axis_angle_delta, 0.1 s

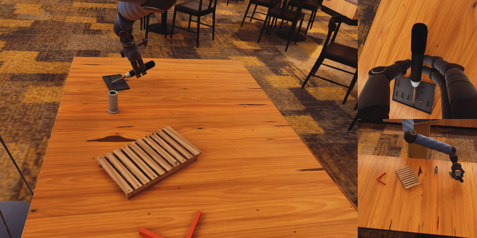R 793 200 70, 38 26 -89, 2 -96 -27, 23, tips 0 -24 176, 15 22 177, -15 21 178. Base. Camera 274 -962 708, 46 67 -58, 86 -50 10

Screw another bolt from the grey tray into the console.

position: -0.3 0.0 -0.2; gripper: 0.8; thumb: 0.0 2.1 -0.8; index: 0.0 -1.6 -0.6; middle: 0.0 -1.8 -0.7
base: 0.0 0.0 0.0
